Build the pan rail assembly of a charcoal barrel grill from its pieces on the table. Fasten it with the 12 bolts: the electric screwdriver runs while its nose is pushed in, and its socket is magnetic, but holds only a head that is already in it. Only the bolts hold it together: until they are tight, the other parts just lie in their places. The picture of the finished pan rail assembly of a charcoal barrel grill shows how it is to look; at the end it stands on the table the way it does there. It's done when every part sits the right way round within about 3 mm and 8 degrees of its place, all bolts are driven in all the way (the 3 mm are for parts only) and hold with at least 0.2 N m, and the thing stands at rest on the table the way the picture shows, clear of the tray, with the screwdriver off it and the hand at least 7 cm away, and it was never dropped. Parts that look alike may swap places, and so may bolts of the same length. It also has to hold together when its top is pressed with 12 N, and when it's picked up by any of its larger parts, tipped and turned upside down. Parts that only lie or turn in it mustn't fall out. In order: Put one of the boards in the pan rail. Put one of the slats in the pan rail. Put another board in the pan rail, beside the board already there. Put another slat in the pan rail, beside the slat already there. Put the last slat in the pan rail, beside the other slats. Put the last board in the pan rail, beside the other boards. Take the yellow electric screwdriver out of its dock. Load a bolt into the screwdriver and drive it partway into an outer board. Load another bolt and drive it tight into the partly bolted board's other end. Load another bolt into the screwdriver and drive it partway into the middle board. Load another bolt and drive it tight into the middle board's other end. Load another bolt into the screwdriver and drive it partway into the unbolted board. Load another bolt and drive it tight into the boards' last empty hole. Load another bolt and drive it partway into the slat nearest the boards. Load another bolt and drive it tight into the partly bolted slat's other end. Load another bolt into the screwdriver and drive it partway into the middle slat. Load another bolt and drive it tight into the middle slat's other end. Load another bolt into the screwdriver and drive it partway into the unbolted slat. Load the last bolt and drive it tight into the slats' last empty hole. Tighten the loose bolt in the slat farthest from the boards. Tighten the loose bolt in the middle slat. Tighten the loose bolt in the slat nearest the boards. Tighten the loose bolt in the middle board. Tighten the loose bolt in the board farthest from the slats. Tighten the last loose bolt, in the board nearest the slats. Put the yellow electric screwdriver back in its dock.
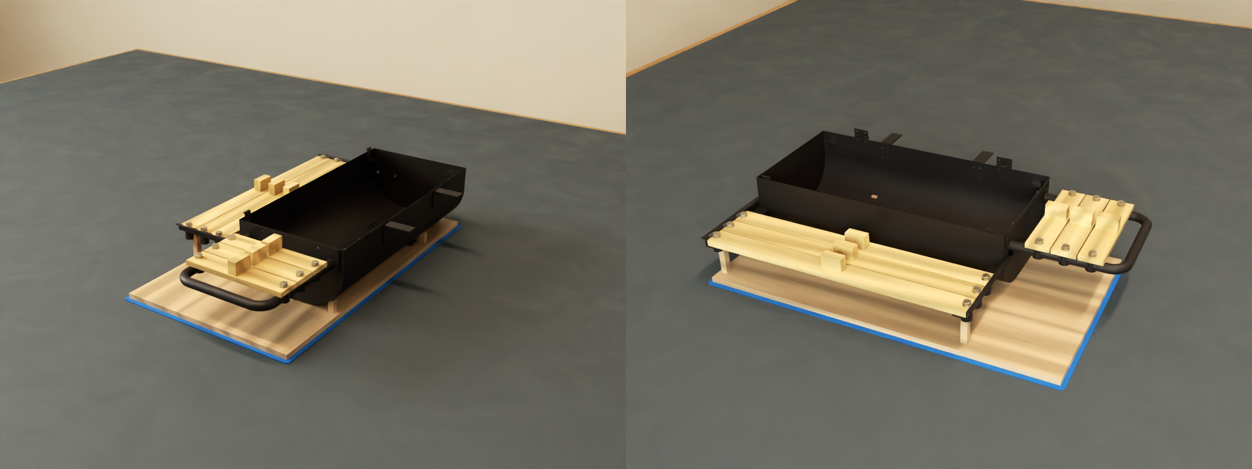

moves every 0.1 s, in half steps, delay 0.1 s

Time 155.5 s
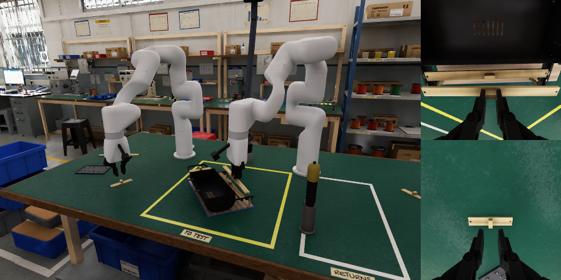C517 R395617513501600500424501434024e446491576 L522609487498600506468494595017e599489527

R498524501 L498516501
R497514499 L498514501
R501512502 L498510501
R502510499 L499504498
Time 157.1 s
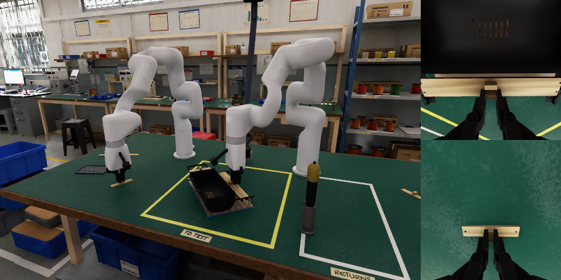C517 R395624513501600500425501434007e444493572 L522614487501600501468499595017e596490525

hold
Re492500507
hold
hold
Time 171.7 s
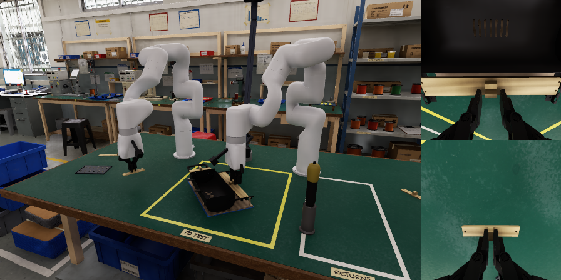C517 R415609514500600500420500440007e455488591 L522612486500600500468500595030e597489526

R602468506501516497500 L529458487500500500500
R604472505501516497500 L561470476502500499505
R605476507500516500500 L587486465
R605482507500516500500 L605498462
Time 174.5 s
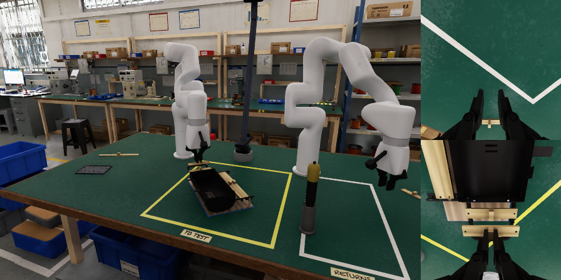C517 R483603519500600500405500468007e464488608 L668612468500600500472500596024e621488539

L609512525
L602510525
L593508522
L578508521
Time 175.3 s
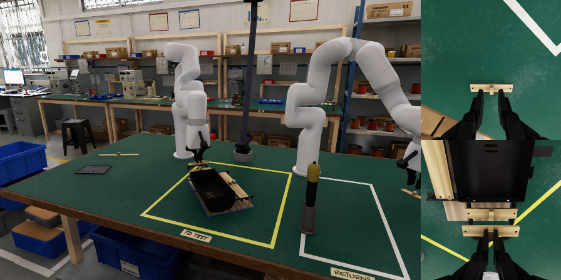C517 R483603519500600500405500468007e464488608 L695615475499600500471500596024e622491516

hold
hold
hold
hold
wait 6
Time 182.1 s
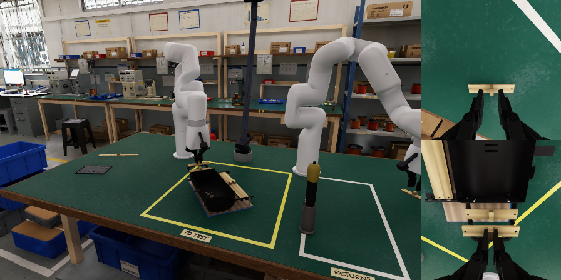C517 R483605519500600500405500468007e464488606 L695619475500600500472500596024e623492511

R499518498 L500512500499500498500
R499516498 L498512501
R500512500 L500512500
R500506500497500499500 L500512500
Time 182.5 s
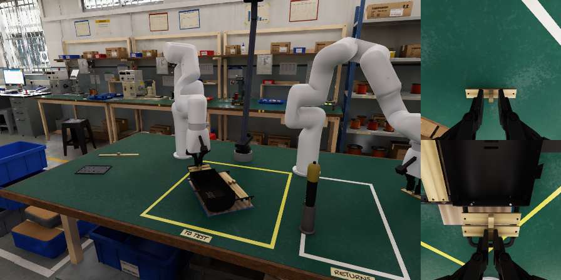C517 R483609518500600500405500468007e464488602 L695622475500600500472500596024e623493508

L500510500
L500508500500500500476
hold
hold
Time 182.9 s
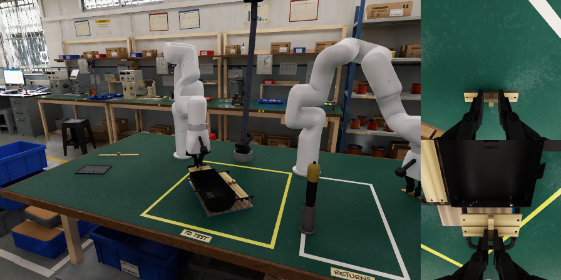C517 R483609518501600499405500468007e464488603 L695624475500600500472500596024e623494507

hold
hold
hold
hold
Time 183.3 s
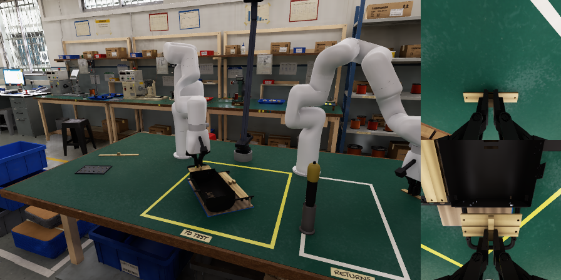C517 R483609518501600499405500468007e464488603 L695624475500600500472500596007e623494507

hold
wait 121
R500502500500500500515
R500502500500500500513 L500494500
L500484500
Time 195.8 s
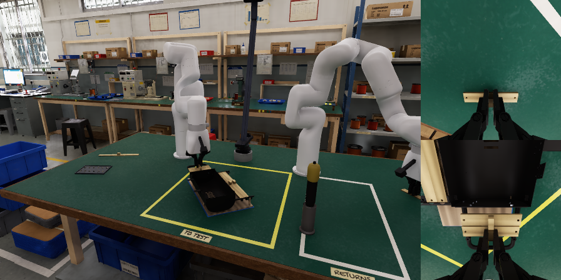C517 R483609518501600499405500468007e464488603 L695624475500600500472500596007e623494507

R500500500 L491468499
L477456502
L453454504502502499500
L423464511503504501500
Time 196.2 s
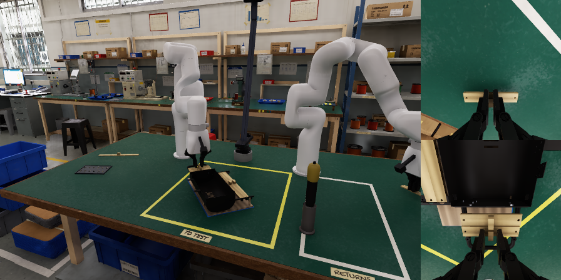C517 R483609518501600499405500468020e464488603 L692617475501600499472501596007e621489521

R502494499 L400476510501508502500e507490650
R502482499500500500514 L395478510501510502500
R494468502 L395472508500516500500
R484460508 L393472511501518502500
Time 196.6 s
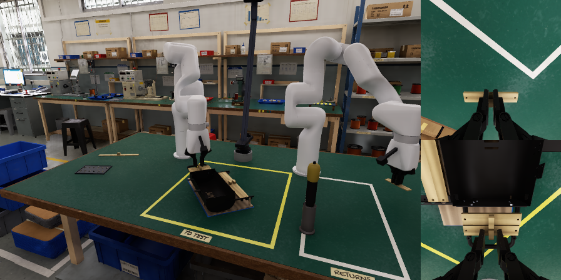C517 R483606519501600499405500468020e464488606 L669610478501600500480500598007e621489549

R460470525 L392472513501522502500
R437490544 L392472513503524501500e485538601
R415506558 L392470513503526501500
R407508561e497524575 L388468513503528501500
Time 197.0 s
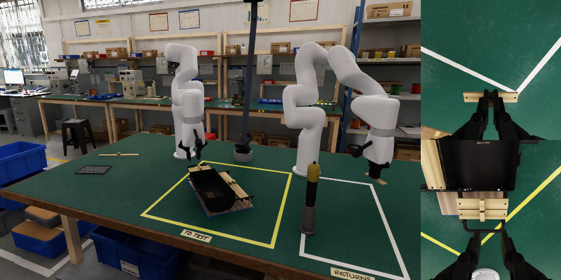C517 R473602525501600499405500468034e464491620 L650605480501600499493501600007e617497571

R406508559501500502500 L388470514503528501500
R406512563 L388472513501528502500
R406512563 L388472513501528502500
R407510565 L390472512501528504500e554542532
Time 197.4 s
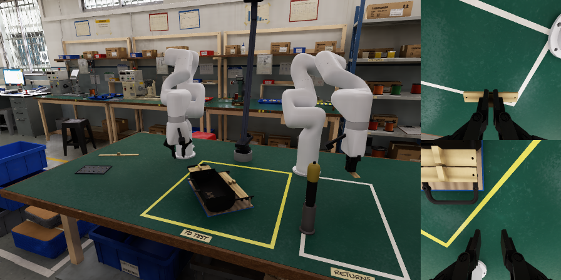C517 R454604537501600499405500468034e467498634 L628599483502600499513500599007e621509586

R406508563503502501500 L390472512503528503500
R405508566503506501500 L390474512503528503500
R405510566501508502500 L388474513501528502500
R404510564501510504500 L389476516501528504500
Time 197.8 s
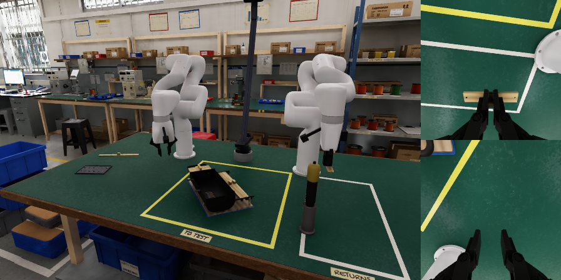C517 R435606550502600499405501470034e477504640 L606594485502600500531500595007e633512587

R404512564503512503500 L388482519501528504500e548476451
R404510564501512504500 L387488523503528503500
R406512563501512504500 L389494527503528501500
R406510563503512503500 L387498530501528504500
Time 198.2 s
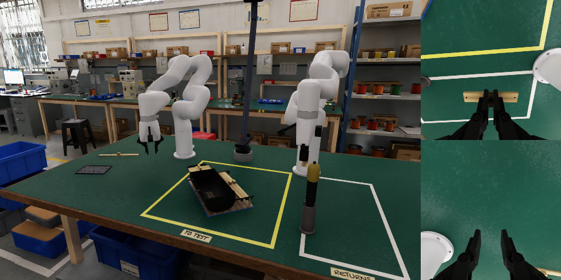C517 R416608563501600499403501477034e482499631 L583591489502600500549499587007e640506576

R406510563503514503500 L388504532501528504500
R401510567501514504500 L385508535501528504500
R403512567501512502500 L389512535503528501500
R400510565501512502500 L390516537503528501500e453452423
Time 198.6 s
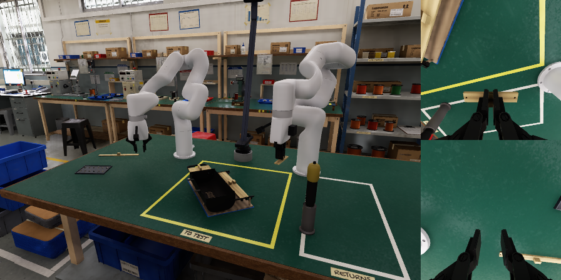C517 R395611578501600499401501486034e473492619 L559592496502600499566499575007e636497562

R403510562503512501500 L390516537501528504500
R405510560503512503500 L393516538501528504500
R406510559503512503500 L389512540501528502500
R418510555501510502500 L389512540501528502500
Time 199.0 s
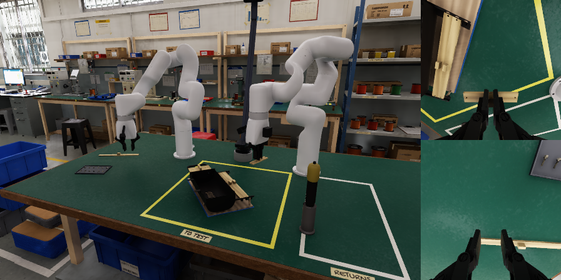C517 R378613589501600500400501494034e457488607 L540595503502600500578499563007e623489549

R430508546 L388512538501528502500
R443506535501502502500 L390514537503528501500
R458504526 L390514537503526501500
R472502516 L393514538501524502500
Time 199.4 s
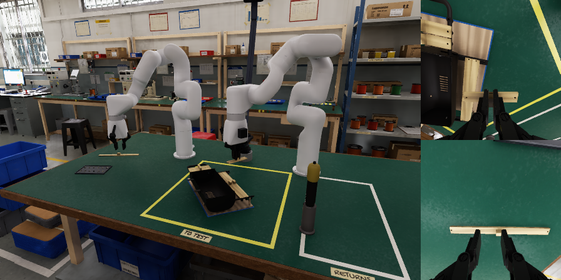C517 R365614597500600500400500497034e446488598 L518597510502600500588499547007e606488537

R486500509 L395514540501520502500
L395514538501516502500
L396514537501512502500
L407510536499508503500
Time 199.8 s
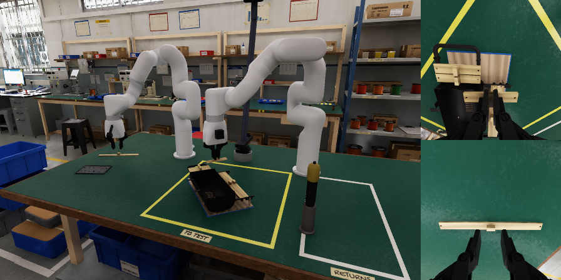C517 R362614599500600500400500497034e444489597 L497600518501600500594499535007e588491527

L423510530499504503500
L439510524500502500500
L463514515
L482512504
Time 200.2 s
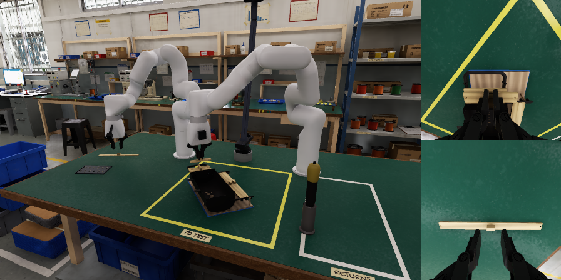C517 R362614599500600500400500497034e444489597 L482602524501600500595499532007e578496523

L498512501
hold
hold
hold
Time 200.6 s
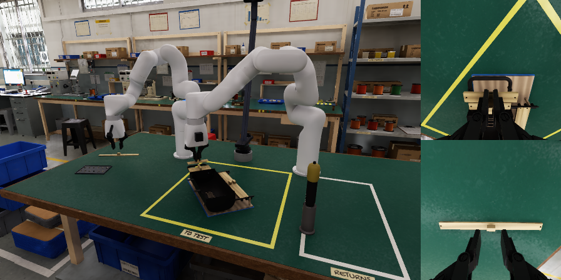C517 R362614599500600500400500497034e444489597 L481604524501600500595499532007e577497523

L500500500
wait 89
R500502500
R498508501500502500500 L499504498
R499516503 L499510498
R501522502 L499516498500502500500
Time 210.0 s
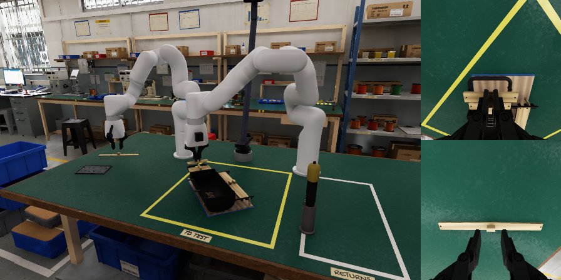C517 R362615599500600500400500498034e443489595 L481604524501600500595499532007e576497523

R501524502499502498500 L499518498
R500520500 L499520498498502501500
R496514501 L501518497
R499512503 L500512500
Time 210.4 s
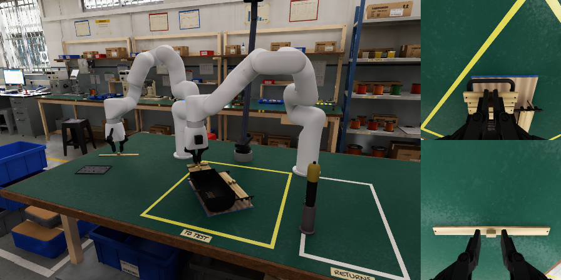C517 R362620599501600500400501499034e439490591 L481608523501600499595499531007e575498522

R500512500 L500506500
R500510500 L500504500
R502510499
R500510500
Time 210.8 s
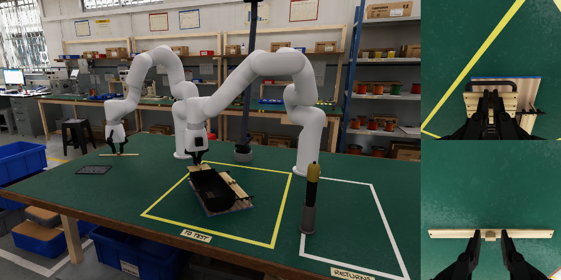C517 R362622599501600500400501499034e437491589 L481609523501600499595500531007e575498522

R500510500500500500466
R500506500
hold
hold
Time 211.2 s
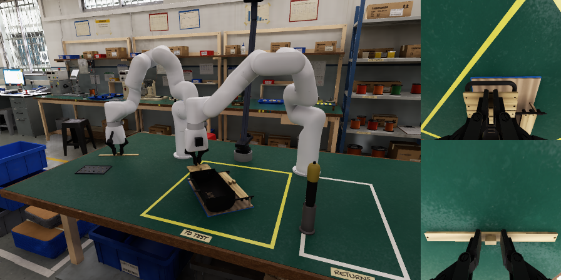C517 R362624599501600500400501499019e436491588 L481609523501600499595500531007e575498522

hold
hold
hold
hold
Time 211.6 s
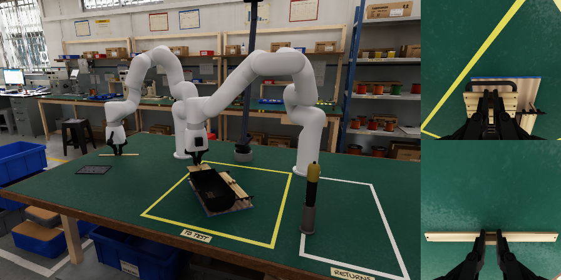C517 R362624599501600500400501499017e436491588 L481609523501600499595500531007e575498522

hold
hold
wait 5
Re500498517 Le497498520
hold
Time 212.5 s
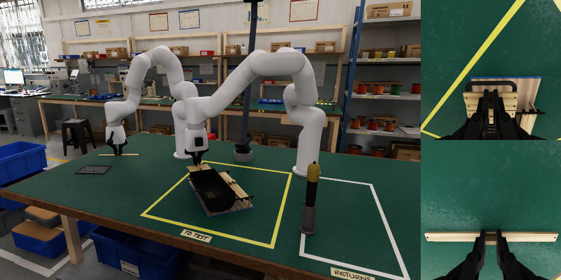C517 R362623600501600500400501499017e436491590 L481609523501600499595500531007e574498523

hold
hold
hold
hold
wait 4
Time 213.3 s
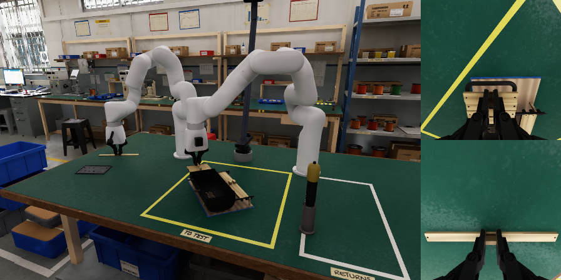C517 R362623599501600500400501499017e436491591 L481609523501600499595500531007e574498525

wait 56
R500496500 L500502500500500500514
R500486500 L500502500500500500513
R503468497
R510452492 L498498501
R526438482500498500500
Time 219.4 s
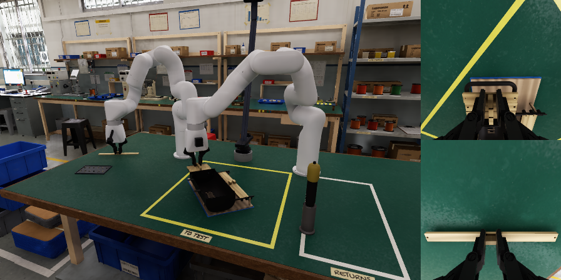C517 R363619599500600500400500499017e442489595 L481610523501600499595500531020e574498524

R546430469499494498500
R562428459499492498500 L500494500
R570426452499486498500 L500484500
R574434452501480497500 L504470494500500500540
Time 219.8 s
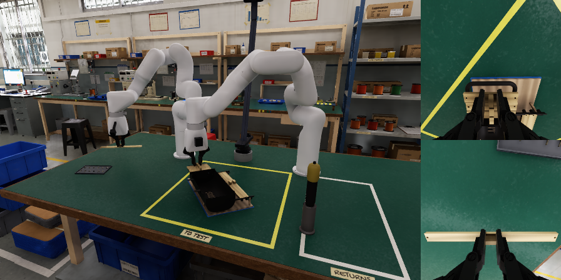C517 R374603591500600499400500493017e463489610 L481608523501600499595500531020e575498525

R581442448501474497500 L512456487500500500540
R586456444501470497500 L529452468500506500540
R589468440501466496500 L549454448500518500540
R593482439501464496500e555538548 L567462431500532500500
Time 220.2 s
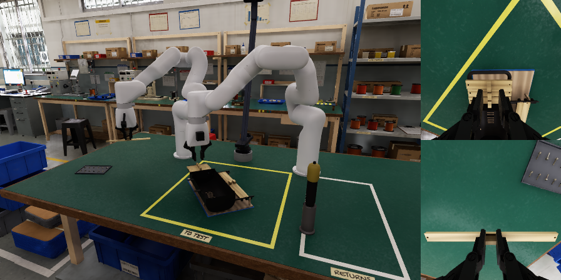C517 R389594582500600500403500476017e482496623 L485600519500600499596500528036e583494526

R596490436499464496500 L574464422500548500500
R594498437499464496500 L572466423502564499500
R594502437501464496500 L575470420501576497500
R590502438501464497500 L572470421499580498500
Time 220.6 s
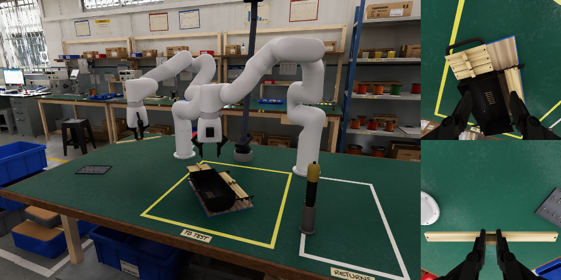C517 R407592569501600501412501453017e489504633 L500593503499600499600501492062e596489529

R592500437499464498500 L574470421499582498500
R592500437499464496500 L574468421500582500500
R590502436499464496500 L574468422502582499500
R592504435501464496500 L574466421500584500500
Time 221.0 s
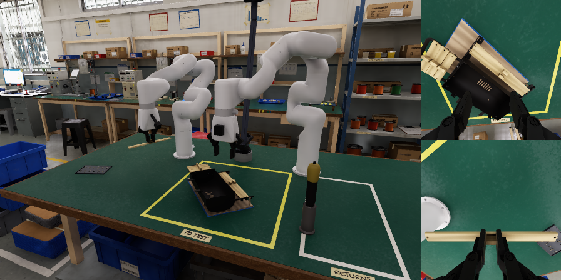C517 R428593555501600502428502430017e483508643 L517585485499600499574500433062e605488534

R592502435501464496500 L575470424499584498500
R594498437499464496500 L571470426499582498500
R598498435499464496500e448466474 L571468426499582498500
R596500436499464496500 L569470426499580498500
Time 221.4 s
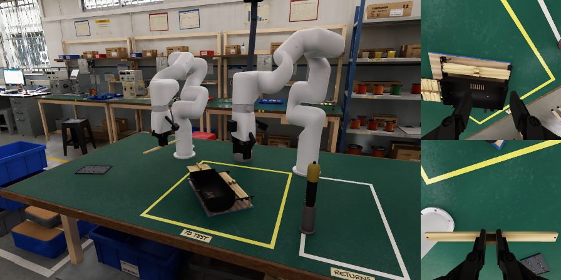C517 R446592543501600503447503415017e472503641 L531579470499600500524500403062e611487536

R598502435501464497500 L572470423500582500500
R594502437499466498500 L569472426501582497500
R596502436501464497500 L570468422499582498500
R596502436501464496500 L570466424499582498500
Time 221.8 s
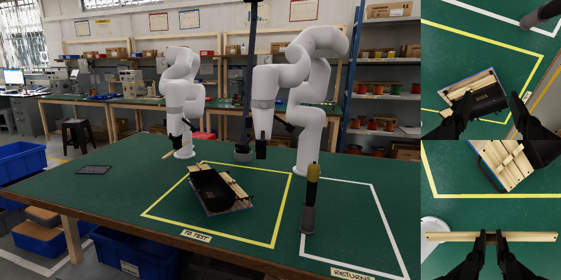C517 R462593532500600504467504406017e464494628 L544574457499600500474500403062e613487535

R596502436501464497500 L576468422500582500500
R591502440499466498500 L573468425500578500500
R595500438499464498500 L576468422499574498500
R595500438499464498500 L569468424499560498500
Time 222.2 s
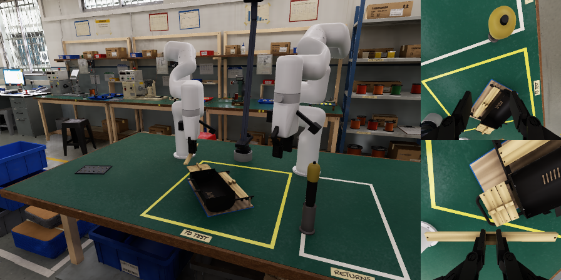C517 R484593517500600505494505400017e462488610 L561566439499600500422499437062e612487532

R595500438499464498500 L564472428501542497500
R597506438500466500500 L554478438502526499500
R590512438500470500500 L538488457500514500500
R592524437502472499500 L525498470
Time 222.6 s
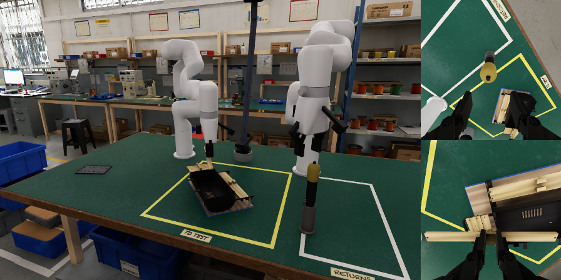C517 R501594506499600506516506401017e464488589 L571562428499600501411500455062e609488526

R584532438499478498500 L510508486
R582538443499482498500 L501510496
R575538448498488501500 L502508499
R559534458498494501500
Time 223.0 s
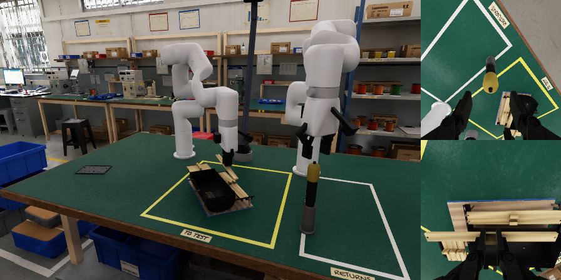C517 R519601493498600506531506405017e467493569 L574563425500600501410500456062e609488525

R546532469
R527526482
R513520489
R503514497
